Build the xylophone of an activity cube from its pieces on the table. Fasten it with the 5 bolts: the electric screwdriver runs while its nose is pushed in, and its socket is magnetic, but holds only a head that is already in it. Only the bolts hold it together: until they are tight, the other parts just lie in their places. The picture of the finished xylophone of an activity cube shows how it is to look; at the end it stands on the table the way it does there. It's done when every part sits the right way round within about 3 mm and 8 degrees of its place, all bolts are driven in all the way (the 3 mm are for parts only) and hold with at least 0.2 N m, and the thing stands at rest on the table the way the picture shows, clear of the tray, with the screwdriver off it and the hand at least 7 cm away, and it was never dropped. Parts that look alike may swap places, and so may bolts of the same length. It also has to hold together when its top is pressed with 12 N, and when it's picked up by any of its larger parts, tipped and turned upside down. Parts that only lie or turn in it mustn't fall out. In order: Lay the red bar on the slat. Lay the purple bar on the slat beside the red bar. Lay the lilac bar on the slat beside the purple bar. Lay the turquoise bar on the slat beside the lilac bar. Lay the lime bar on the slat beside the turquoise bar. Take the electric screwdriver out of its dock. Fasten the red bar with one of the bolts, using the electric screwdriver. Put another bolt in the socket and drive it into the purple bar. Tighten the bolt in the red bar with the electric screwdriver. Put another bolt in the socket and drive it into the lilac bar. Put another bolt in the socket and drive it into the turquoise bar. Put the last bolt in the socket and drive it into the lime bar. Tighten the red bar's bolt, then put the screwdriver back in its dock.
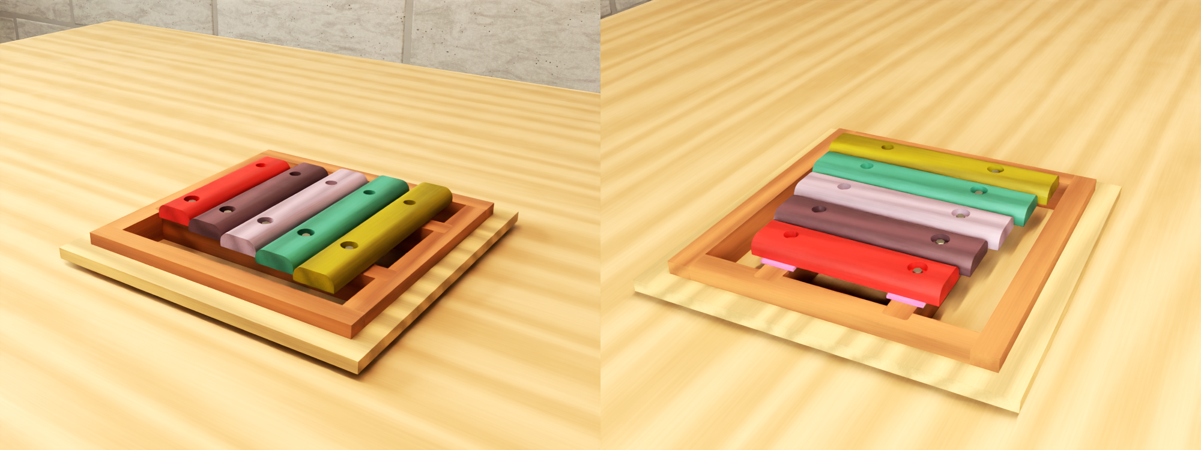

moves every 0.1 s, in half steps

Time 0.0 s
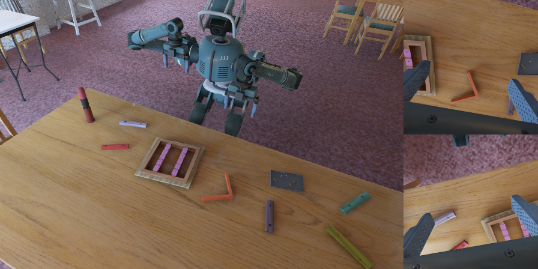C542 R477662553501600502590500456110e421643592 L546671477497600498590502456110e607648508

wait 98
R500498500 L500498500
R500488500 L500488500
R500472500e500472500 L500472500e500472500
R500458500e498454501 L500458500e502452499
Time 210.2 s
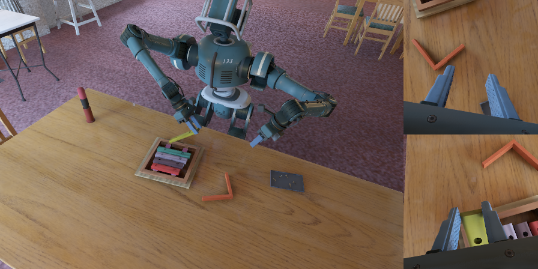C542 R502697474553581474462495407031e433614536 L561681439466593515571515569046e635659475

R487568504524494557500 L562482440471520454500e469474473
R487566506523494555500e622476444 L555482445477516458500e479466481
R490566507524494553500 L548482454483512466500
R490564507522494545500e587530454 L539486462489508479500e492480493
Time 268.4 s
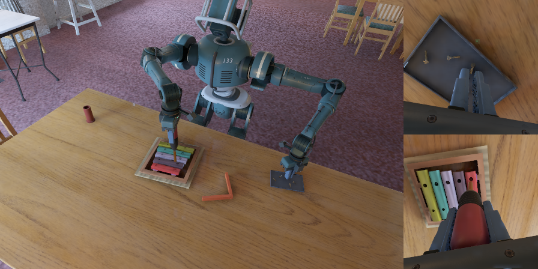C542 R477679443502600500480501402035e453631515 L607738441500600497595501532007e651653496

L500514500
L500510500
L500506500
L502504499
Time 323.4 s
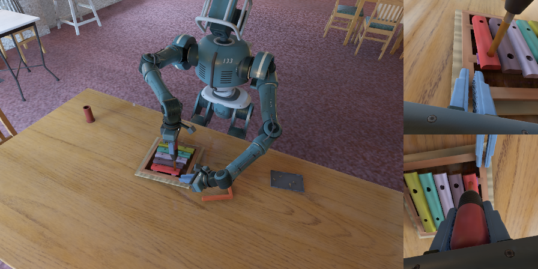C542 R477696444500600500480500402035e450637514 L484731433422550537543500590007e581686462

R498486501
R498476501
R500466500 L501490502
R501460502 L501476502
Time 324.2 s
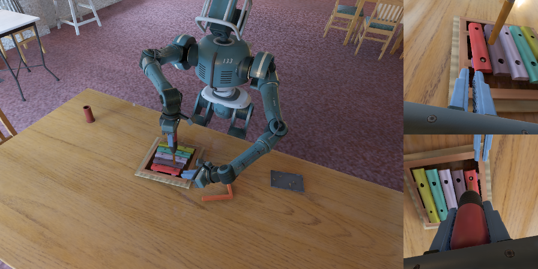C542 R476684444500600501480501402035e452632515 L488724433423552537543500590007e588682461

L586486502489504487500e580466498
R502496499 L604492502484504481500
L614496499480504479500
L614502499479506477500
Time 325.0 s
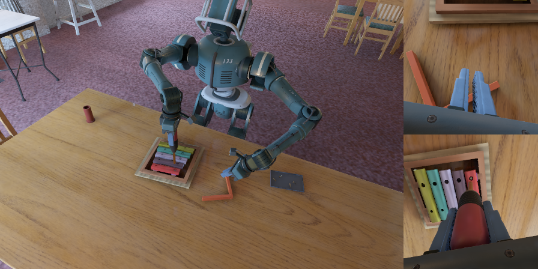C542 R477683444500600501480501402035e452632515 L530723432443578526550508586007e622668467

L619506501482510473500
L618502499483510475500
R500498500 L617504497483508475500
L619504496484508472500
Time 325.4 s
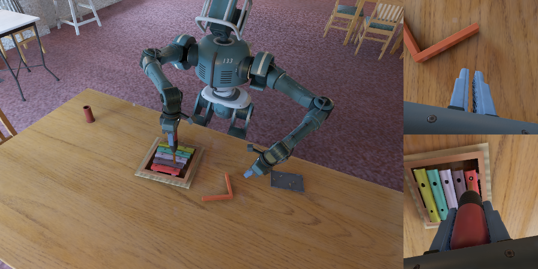C542 R477683444500600501480501402035e452632515 L558724432462591516558510581007e634661475

L621504496484510472500
L621502496485510474500
L622502497485510474500
L620502498484510472500
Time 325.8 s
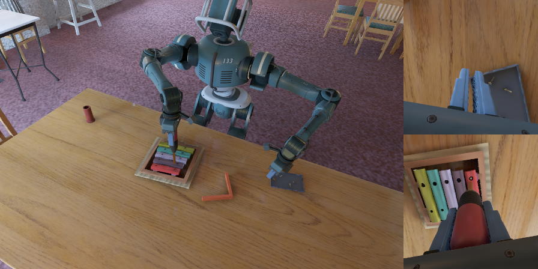C542 R477683444500600501480501402035e452632515 L584725432482598506565507576007e644657484

L613504497487508473500
L606508496488508477500
L591510499492506484500
L574510501495504489500
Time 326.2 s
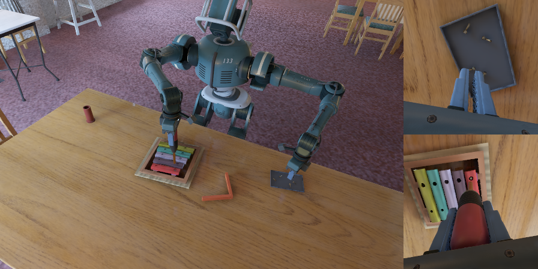C542 R477683444500600501480501402035e452632515 L607726431498600498570503571007e650654493

L552514501
L532520502
L514524502
L503522501
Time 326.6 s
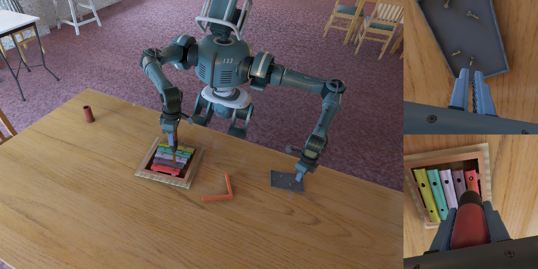C542 R477683444500600501480501402035e452632515 L615730432500600497571502571007e651653495

L498516501499500498500
hold
hold
L500500500
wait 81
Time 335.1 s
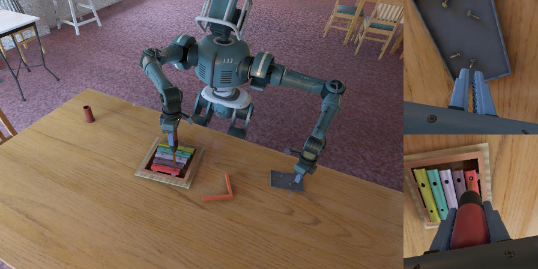C542 R477683444500600501480501402035e452632515 L615733432501600497571501571007e651654495

L500508500
L500516500
L498524501500502500500
L498526501
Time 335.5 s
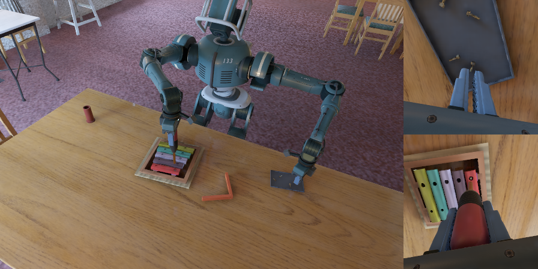C542 R477683444500600501480501402035e452632515 L614736432501600497571501570007e651654494

L500522500500502500500
L503514501
L500508500
L500506500
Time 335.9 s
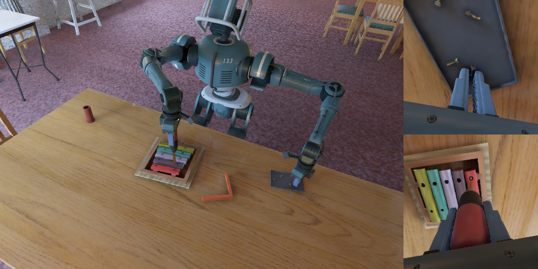C542 R477683444500600501480501402035e452632515 L614739432501600497572501570007e650655493

L500504500
hold
L501504502500500500497
hold
hold
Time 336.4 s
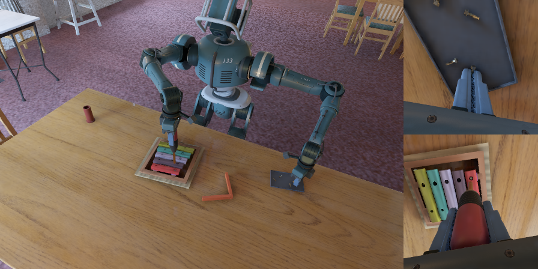C542 R477683444500600501480500402035e452632515 L615739432501600497571501570002e650655493

L497504499500500500497
hold
hold
L500504500500500500504
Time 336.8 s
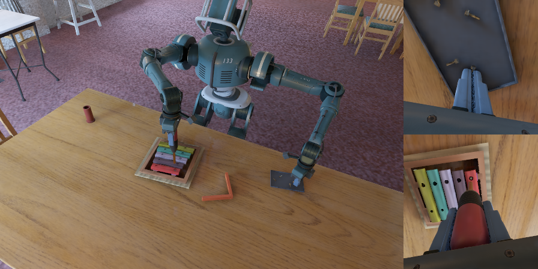C542 R477683444500600501480501402035e452632515 L615739432501600497571501570002e650655493

hold
hold
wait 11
L500504500500500500490
hold
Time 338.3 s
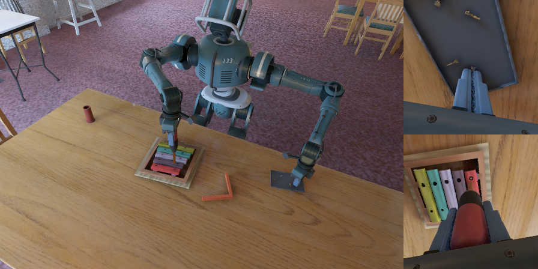C542 R477683444500600501480501402035e452632515 L615739432501600497571501570002e650655493

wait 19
R500494500 L500498500
R502484499 L500486500
R502474499 L497472499
R504474503 L496460502501500502500
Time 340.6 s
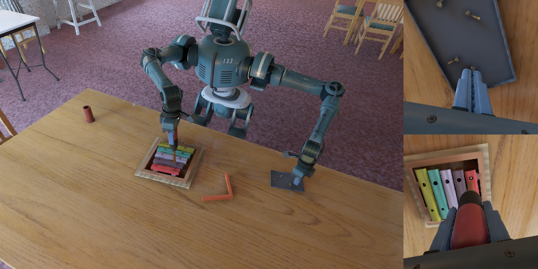C542 R477681444500600501480501402035e453631515 L614737432501600497571501570002e650655494

R510476506500502500500 L493458504502500504500
R524480513500508500500 L486462507505500506500
R543478523500516500500 L477466512509500509500
R562478534500526500500 L468470516511498513500
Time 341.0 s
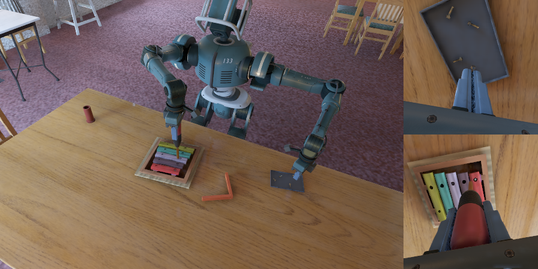C542 R482677447500600501474501403035e453628515 L611728433497600501571502570002e651653495

R577476542500536500500 L458474519515498517500
R587478548500542500500 L449478523519498520500
R590478551499544498500 L442482527520498521500
R591478553499544498500 L435484530521498525500
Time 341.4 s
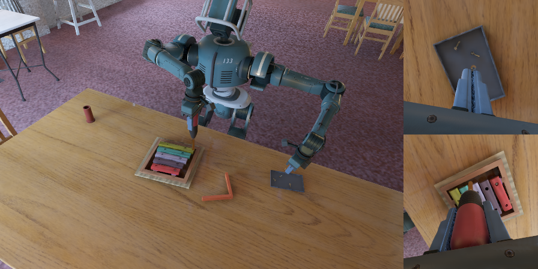C542 R499672457500600500447500415035e456622517 L601723438483598513570503571002e650654493

R587478553502544499500 L429486533525498528500
R580482547502540499500 L422490532529498530500
R569486539500534500500e536472504 L412494535529498532500
R558488531500526500500 L402494542533498535500e479510470
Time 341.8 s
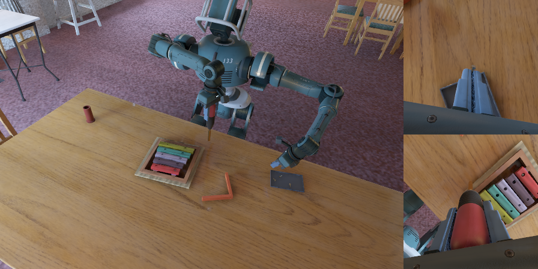C542 R516669467500600501425500434035e463616518 L584721445462587531568503573002e647657488

R546490524500518500500 L399492544534498537500
R536492518500510500500 L394494544535496538500
R522498509 L397496545537496538500
R512504505 L398492546537498538500e465528466
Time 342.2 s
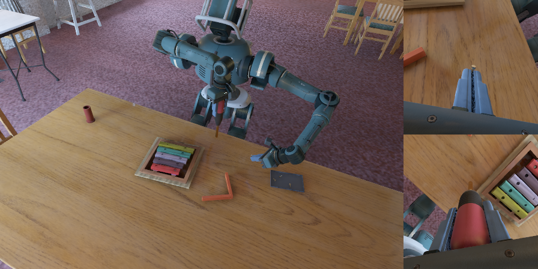C542 R524668471499600501420500440035e468613518 L562719455441563550566502575002e641661482

R504506503 L400492546536498536500
R498504501 L404492541534498537500
R499500498 L412494539532498533500
L417494535527498527500
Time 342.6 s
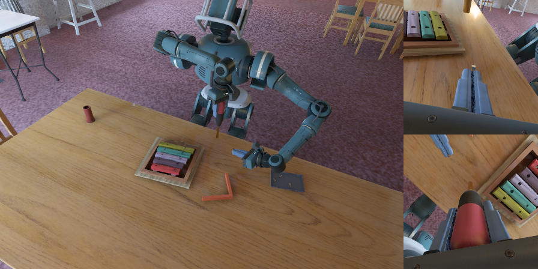C542 R525669472499600501420500440035e468613517 L544717463429535561565501576002e632670475

L426494530519500520500e468552489
L439496526511500513500
L453498519e482536500
L468498512
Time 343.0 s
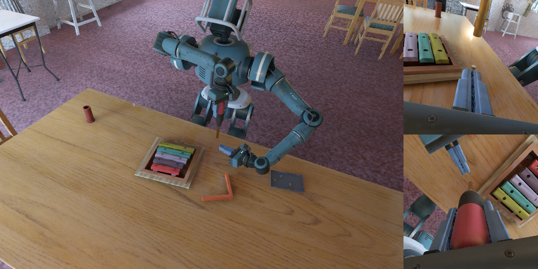C542 R525669471499600501420500440035e468614518 L528716469425518564565499576002e626679474

L479500508
L490500503e496512504
L496500502
hold
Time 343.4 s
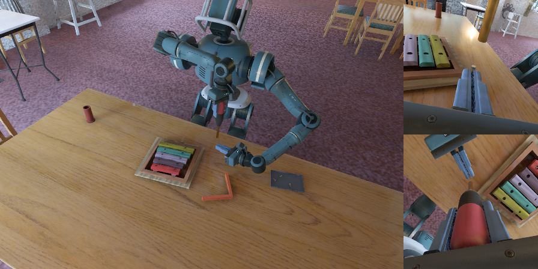C542 R525669471499600501420500440035e468614518 L525716470425518564565499576002e625681474

hold
hold
R500498500
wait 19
R500502500
R501510497
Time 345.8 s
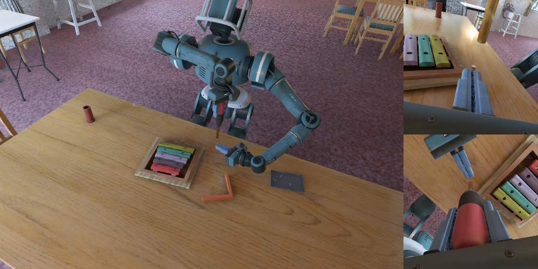C542 R525669471499600501420500440035e468614517 L525716470425518564565499576002e625681474

R504518494
R505522493
R504522496
R502520499
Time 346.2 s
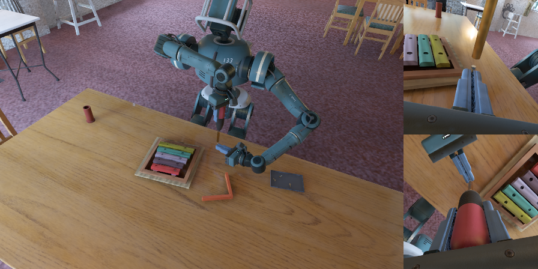C542 R525674470499600501420500440035e469616516 L525716470425518564565499576002e625681474

R500516500
R498510501 L500498500
R498504501
R500502500
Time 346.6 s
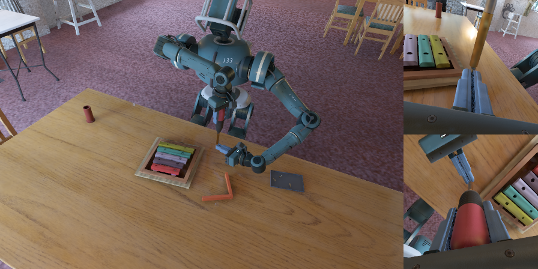C542 R525677470499600501420500440035e468617515 L525716470425518564565499576002e625681474

R501500502500498500500
R501500502500492500500
R500498500500486500500
R500498500500482500500
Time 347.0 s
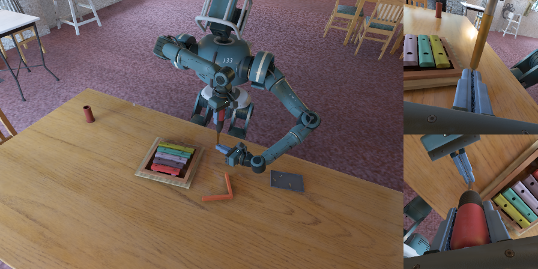C542 R525677470499600501424500435035e468618515 L525716470425518564565499576002e625681474

R500498500500480500500
R500498500500478500500
R500498500500476500500
R500500500500474500500
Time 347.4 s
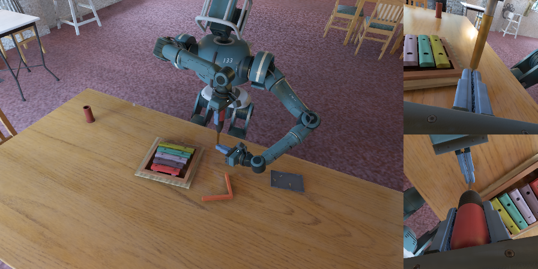C542 R525677470499600501436500423035e468619515 L525716470425518564565499576001e625681474

R500500500500470500500
R500498500500464500500
R500496500500462500500
R500498500500462500500
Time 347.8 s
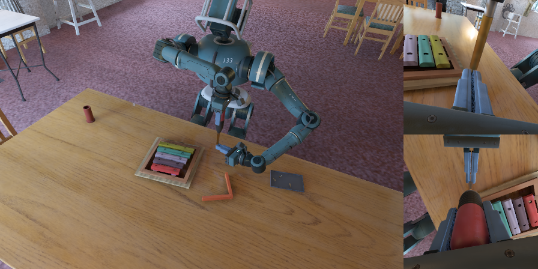C542 R525677470499600501459500409035e467620514 L525716470425518564565499576002e625681474

R500498500500462500500
R500498500500462500500
R500498500500462500500
R500498500500462500500
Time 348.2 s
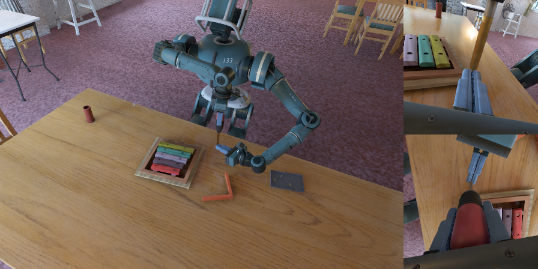C542 R526678469499600501483500402035e467622513 L525716470425518564565499576001e625681474

R501498502500462500500
R501496502500462500500
R499496503502462499500
R500498500502462499500
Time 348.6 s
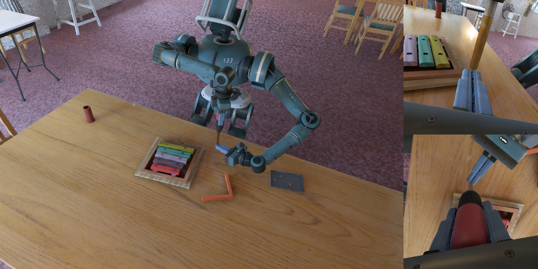C542 R526677469500600500515501401035e466624513 L525716470425518564565499576001e625681474

R500498500502460499500
R500498500502460499500
R500498500500462500500
R501498502500462500500
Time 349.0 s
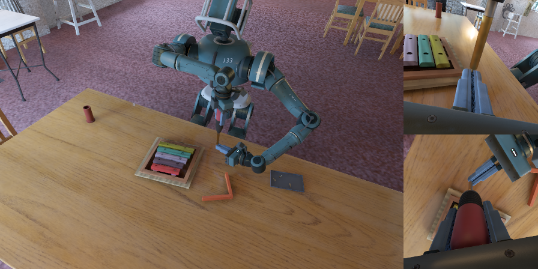C542 R526678469500600501539501408035e466625512 L525716470425518564565499576002e625681474

R501498502500474500500
R500500500502494499500
R500500500502508499500
R500500500500512500500e502492504
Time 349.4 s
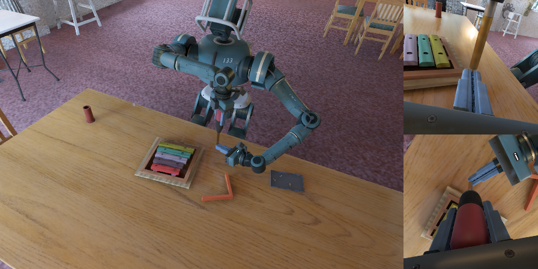C542 R526678469500600501546501411035e466626512 L525716470425518564565499576001e625681474

R501498502500512500500
R500498500500512500500
R500498500
R500498500502498499500
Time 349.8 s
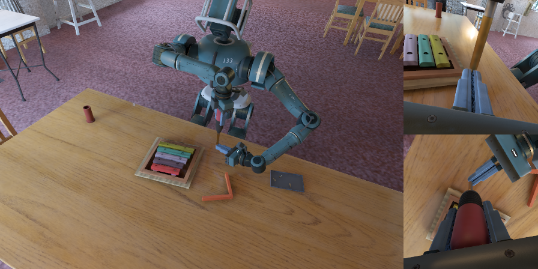C542 R526678469500600501541501409035e466625513 L525716470425518564565499576002e625681474

R501498502500494500500
hold
hold
hold
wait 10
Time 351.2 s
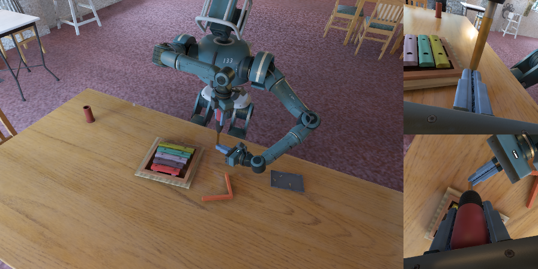C542 R526678469499600500543501410035e466625513 L525716470425518564565499576001e625681474

hold
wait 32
L500502500500500500515
L500502500500500500508
hold
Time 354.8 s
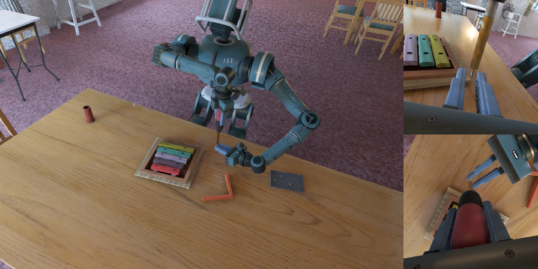C542 R526678469500600501543501410035e466625513 L525716470425518564565499576011e625682474

hold
R500494500
R498484501
R498474501
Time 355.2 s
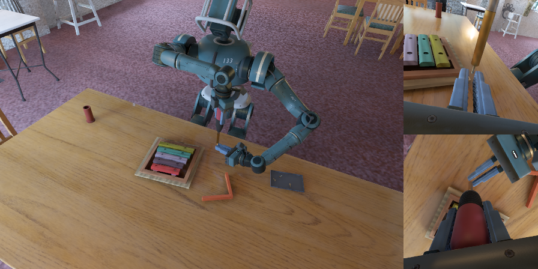C542 R526676469500600501543501410035e466625513 L525716470425518564565499576008e625682474

R495472498
R489478496 L497500499
R475486490500506500500 L487502496499502498500e488514499
R458496483500512500500 L472506489496504496500
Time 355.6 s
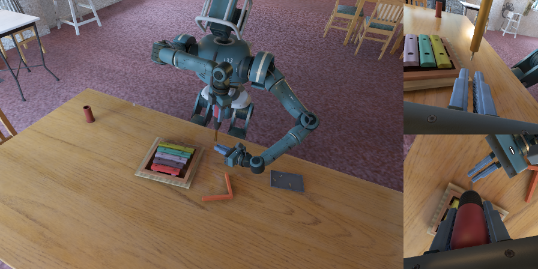C542 R522672468500600501540501408035e465623514 L523717469426519564566499576008e624683474

R437504476500522500500 L455512482491510491500
R421510472500532500500 L440516474484514486500
R410514467500540500500 L428520471478520482500
R403518463500542500500 L422522470477522480500
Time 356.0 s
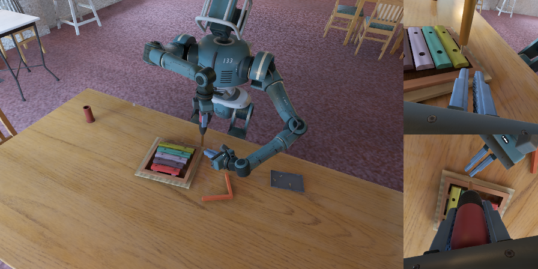C542 R505675461500600501517501401035e456625516 L510720464437534570574501567008e609685467

R403520466500540500500 L427522470479520481500
R410522471500538500500 L439520472481516485500
R426522477498534501500 L455514478486512489500
R437522478498528501500 L464510482489508492500
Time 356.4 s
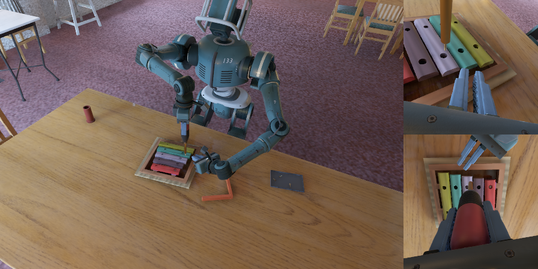C542 R488680456500600501492501400035e447628518 L499724459448547571581500559008e588683461

R451520482500520500500 L477510489496504496500
R462520486500516500500 L488512495
R477522489 L496514497
R486522494 L500514500
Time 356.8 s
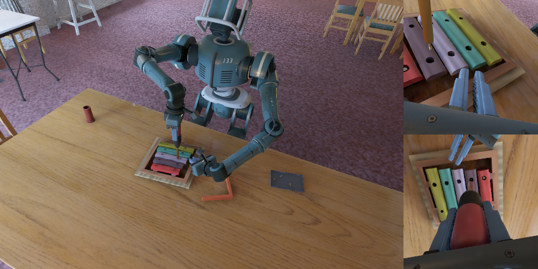C542 R479685452500600501481501402035e444631518 L495727458451550571582499557008e582683461

R495520498500502500500 L500510500
R500516500
R500508500500500500500
R500502500
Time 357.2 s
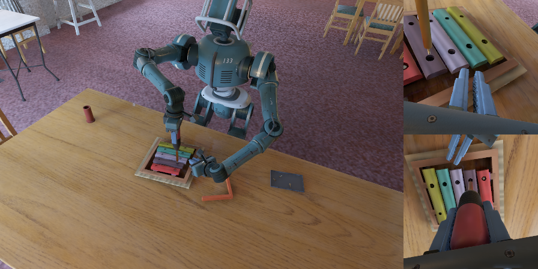C542 R479689452500600501480501402035e444633518 L495728458451550571582500557008e582684461

hold
hold
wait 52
R501504502
R501510502
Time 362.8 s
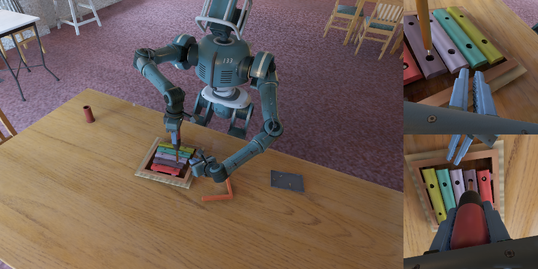C542 R479690452500600501480501402035e444633518 L495728458451550571582500557008e582683461

R500512500
R499510498
R500506500
R500504500
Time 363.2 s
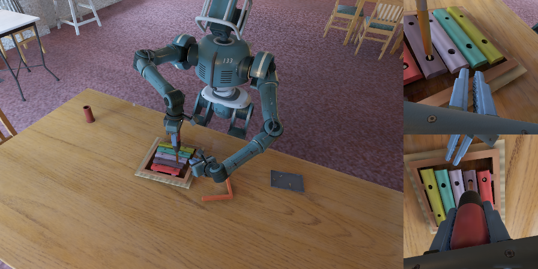C542 R479692452500600501480501402035e444635518 L495728458451550571582500557008e582684461

hold
R501500497
R502500499
R503500501
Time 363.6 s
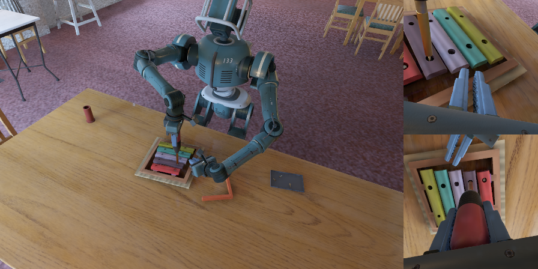C542 R479692452500600501480501402035e444635518 L495728458451550571582500557008e582683461

hold
R499496503
R498496501
R499498498
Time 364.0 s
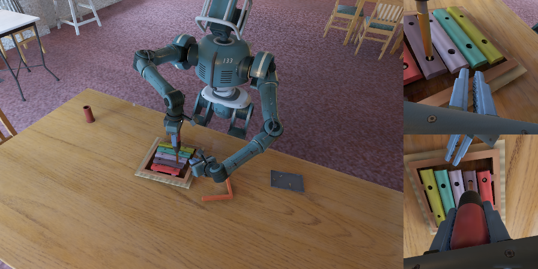C542 R479692452500600501480501402035e443635518 L495728458451550571582500557008e582684461

hold
R502498499
R501498502
R499498503
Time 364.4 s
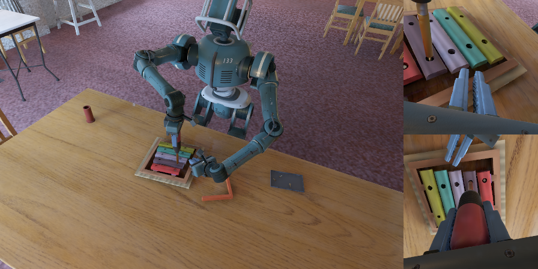C542 R479693452500600501480501402035e444635518 L495728458451550571582500557008e582683461

R498498501
R500500500
hold
hold
